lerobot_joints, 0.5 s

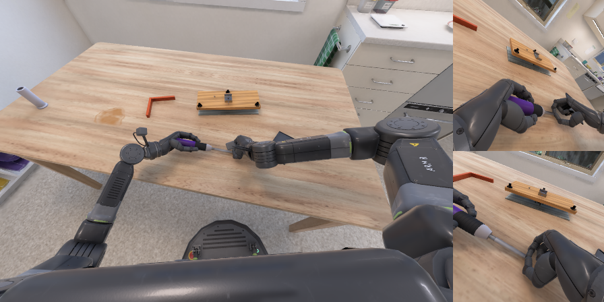R joints 77 39 -108 117 18 -59 117, 446 -58 -2, 5 37 -93, 100 -9 2, 0, tips 18 41 106, 20 51 107, 6 44 64, -10 41 57, -22 41 52. L joints 13 28 -13 102 80 -53 33, 461 95 51, -14 -93 -33, -98 8 18, 23, tips 15 -26 124, 23 -64 125, 7 -64 125, -10 -43 56, -22 -42 51. Torso joints 243. Base. Head -3 53. Camera 107 -4 557, 53 -4 -85, -6 -100 1
{"right_j1.pos": 77.4, "right_j2.pos": 39.2, "right_j3.pos": -107.7, "right_j4.pos": 117.4, "right_j5.pos": 18.0, "right_j6.pos": -59.3, "right_j7.pos": 116.7, "right_grip.pos": 0, "right_thumb_x.pos": 17.8, "right_thumb_y.pos": 40.6, "right_thumb_z.pos": 106.0, "right_index_x.pos": 19.9, "right_index_y.pos": 50.9, "right_index_z.pos": 107.3, "right_middle_x.pos": 6.4, "right_middle_y.pos": 43.8, "right_middle_z.pos": 63.6, "right_ring_x.pos": -10.0, "right_ring_y.pos": 41.0, "right_ring_z.pos": 56.9, "right_little_x.pos": -21.5, "right_little_y.pos": 40.9, "right_little_z.pos": 51.7, "left_j1.pos": 13.1, "left_j2.pos": 28.0, "left_j3.pos": -13.2, "left_j4.pos": 102.1, "left_j5.pos": 80.0, "left_j6.pos": -53.0, "left_j7.pos": 32.9, "left_grip.pos": 24, "left_thumb_x.pos": 15.4, "left_thumb_y.pos": -26.2, "left_thumb_z.pos": 123.8, "left_index_x.pos": 23.4, "left_index_y.pos": -63.5, "left_index_z.pos": 125.1, "left_middle_x.pos": 6.7, "left_middle_y.pos": -64.4, "left_middle_z.pos": 125.4, "left_ring_x.pos": -10.3, "left_ring_y.pos": -43.2, "left_ring_z.pos": 56.2, "left_little_x.pos": -22.0, "left_little_y.pos": -41.8, "left_little_z.pos": 50.6, "t1.pos": 243.5, "forward.pos": 0.0, "left.pos": 0.0, "turn_left.pos": 0.0, "pan.pos": -3.4, "tilt.pos": 52.8}

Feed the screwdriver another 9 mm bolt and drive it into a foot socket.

{"right_j1.pos": 77.4, "right_j2.pos": 39.2, "right_j3.pos": -107.7, "right_j4.pos": 117.4, "right_j5.pos": 18.0, "right_j6.pos": -59.3, "right_j7.pos": 116.8, "right_grip.pos": 1, "right_thumb_x.pos": 18.8, "right_thumb_y.pos": 46.1, "right_thumb_z.pos": 103.4, "right_index_x.pos": 20.3, "right_index_y.pos": 46.2, "right_index_z.pos": 104.7, "right_middle_x.pos": 6.4, "right_middle_y.pos": 44.6, "right_middle_z.pos": 62.8, "right_ring_x.pos": -10.0, "right_ring_y.pos": 43.2, "right_ring_z.pos": 55.7, "right_little_x.pos": -21.5, "right_little_y.pos": 41.9, "right_little_z.pos": 50.7, "left_j1.pos": 13.1, "left_j2.pos": 28.1, "left_j3.pos": -13.3, "left_j4.pos": 102.3, "left_j5.pos": 79.7, "left_j6.pos": -53.0, "left_j7.pos": 33.1, "left_grip.pos": 8, "left_thumb_x.pos": 16.6, "left_thumb_y.pos": -50.1, "left_thumb_z.pos": 115.8, "left_index_x.pos": 21.4, "left_index_y.pos": -52.5, "left_index_z.pos": 121.6, "left_middle_x.pos": 6.3, "left_middle_y.pos": -55.1, "left_middle_z.pos": 122.0, "left_ring_x.pos": -10.3, "left_ring_y.pos": -43.3, "left_ring_z.pos": 55.9, "left_little_x.pos": -21.6, "left_little_y.pos": -41.9, "left_little_z.pos": 50.6, "t1.pos": 243.5, "forward.pos": 0.0, "left.pos": -0.1, "turn_left.pos": 0.0, "pan.pos": -3.4, "tilt.pos": 52.9}
